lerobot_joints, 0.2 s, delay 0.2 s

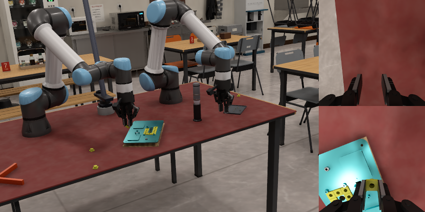R joints 25 15 112 127 90 82, 478 -78 858, 0 -1 -100, -84 -54 0, 19. L joints -11 17 109 126 90 -100, 612 389 858, 0 0 -100, -100 -1 0, 32. Camera 1955 -729 1427, -83 47 -30, 51 86 -6
{"right_j1.pos": 25.0, "right_j2.pos": 15.0, "right_j3.pos": 111.8, "right_j4.pos": 126.6, "right_j5.pos": 90.2, "right_j6.pos": 82.1, "right_grip.pos": 22, "left_j1.pos": -10.7, "left_j2.pos": 16.7, "left_j3.pos": 109.5, "left_j4.pos": 125.7, "left_j5.pos": 90.0, "left_j6.pos": -100.2, "left_grip.pos": 37}

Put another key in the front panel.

{"right_j1.pos": 34.3, "right_j2.pos": 20.2, "right_j3.pos": 105.6, "right_j4.pos": 125.7, "right_j5.pos": 90.1, "right_j6.pos": 76.4, "right_grip.pos": 15, "left_j1.pos": -21.7, "left_j2.pos": 13.3, "left_j3.pos": 114.3, "left_j4.pos": 127.3, "left_j5.pos": 90.2, "left_j6.pos": -101.8, "left_grip.pos": 45}
